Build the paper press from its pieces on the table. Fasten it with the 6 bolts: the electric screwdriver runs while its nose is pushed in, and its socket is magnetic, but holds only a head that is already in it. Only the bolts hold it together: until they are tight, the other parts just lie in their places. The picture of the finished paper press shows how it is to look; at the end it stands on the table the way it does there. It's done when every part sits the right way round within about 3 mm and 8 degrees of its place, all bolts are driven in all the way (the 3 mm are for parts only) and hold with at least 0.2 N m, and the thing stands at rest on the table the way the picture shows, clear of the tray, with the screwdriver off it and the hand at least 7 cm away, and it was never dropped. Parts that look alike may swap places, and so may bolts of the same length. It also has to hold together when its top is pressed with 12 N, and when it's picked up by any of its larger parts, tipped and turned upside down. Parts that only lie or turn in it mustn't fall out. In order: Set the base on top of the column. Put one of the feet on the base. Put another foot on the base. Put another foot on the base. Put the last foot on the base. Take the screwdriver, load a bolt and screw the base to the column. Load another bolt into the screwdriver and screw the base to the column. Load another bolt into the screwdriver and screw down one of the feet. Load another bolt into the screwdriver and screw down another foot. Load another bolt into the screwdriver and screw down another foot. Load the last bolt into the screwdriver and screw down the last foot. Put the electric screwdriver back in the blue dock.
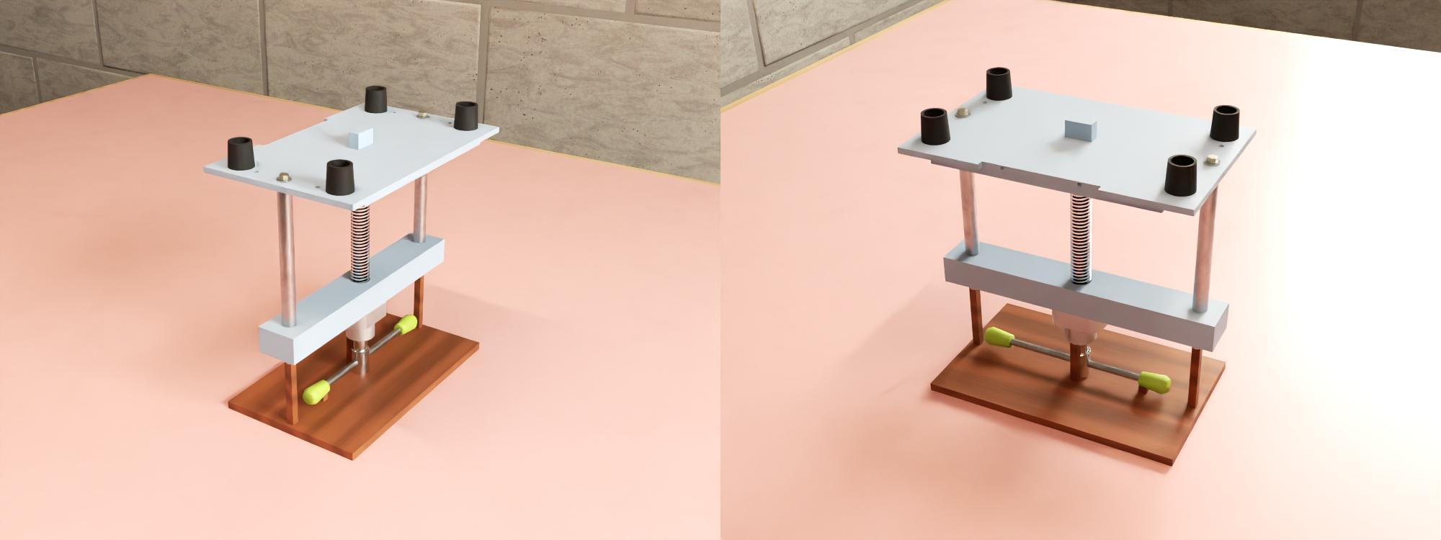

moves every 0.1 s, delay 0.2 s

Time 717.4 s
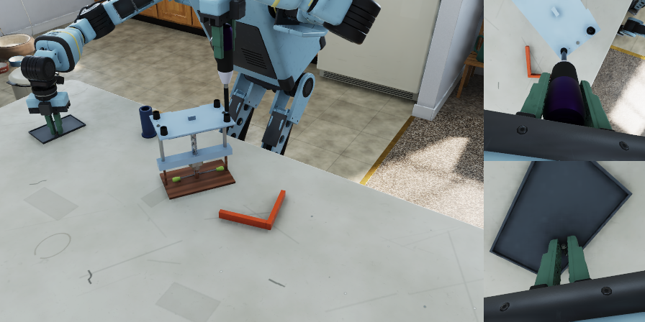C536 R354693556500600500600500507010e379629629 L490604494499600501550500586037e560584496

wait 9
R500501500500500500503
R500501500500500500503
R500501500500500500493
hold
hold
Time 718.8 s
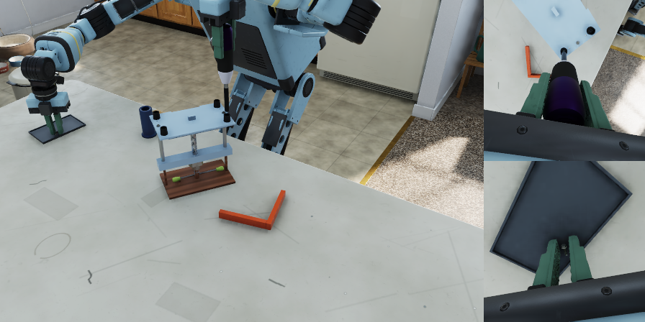C536 R354693556500600500600500507008e379629629 L490604494499600501550500586037e560584497

hold
R500501500500500500497
hold
hold
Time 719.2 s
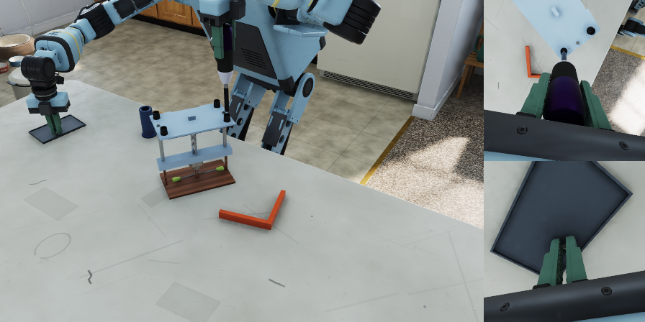C536 R354693556500600500600500507006e379629629 L490604494499600501550500586037e560584496

hold
R500500501
R499499503
R498499505
R497499507
R497500508
R497500506
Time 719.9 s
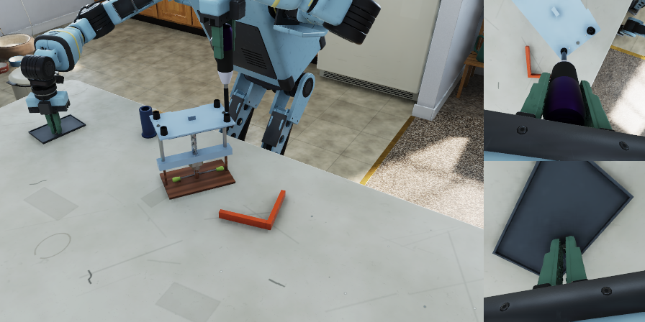C536 R353693558500600500600500507006e378629631 L490604494499600501550500586037e560584496

R498501503500500500505
hold
hold
hold
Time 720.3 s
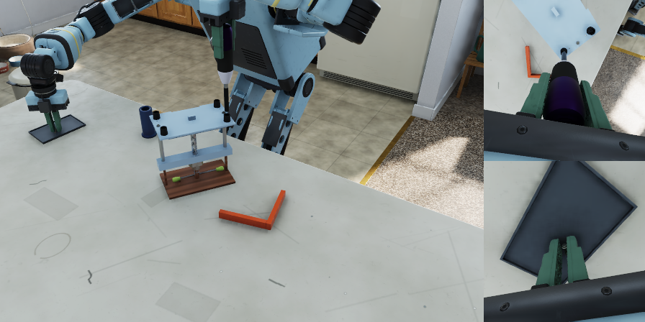C536 R352693560500600500600500507011e377629632 L490604494499600501550500586037e560584496

R500500500500500500504
hold
R501499500
R501497500
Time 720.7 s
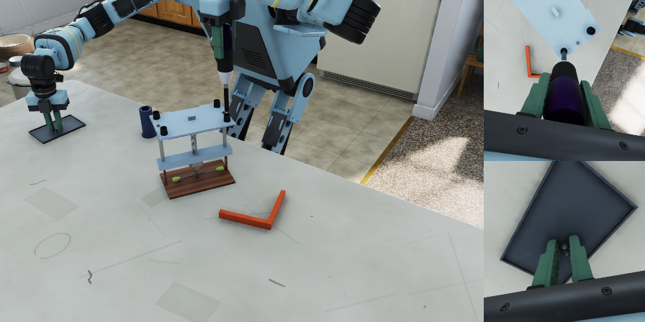C536 R352693560500600500600500507015e377629632 L490604494499600501550500586037e560584497

R500494499500500500503
R500490496
R501489493500500500504
R501491491
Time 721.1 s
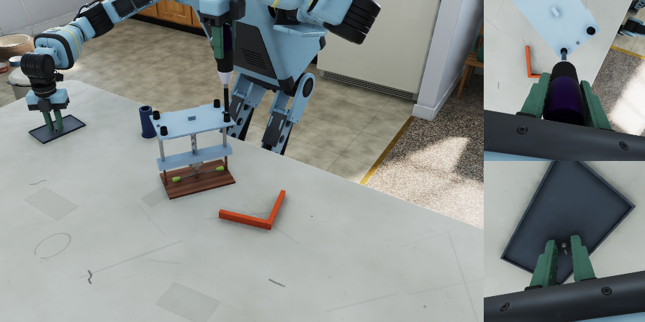C536 R352692559500600500600500507018e377628632 L490604494499600501550500586037e560584496

R500495492
hold
hold
hold
